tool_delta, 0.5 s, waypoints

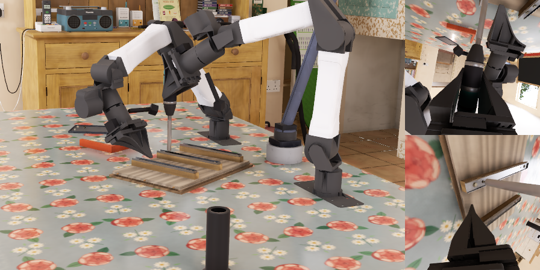R -130 441 1695, 49 81 -34, 69 -59 -42, 0. L -78 284 1711, -70 52 48, -57 0 -82, 34. Camera 473, 0 22 98, 100 -2 0

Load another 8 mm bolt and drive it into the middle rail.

R500500500500501501501 L503500502499501501491
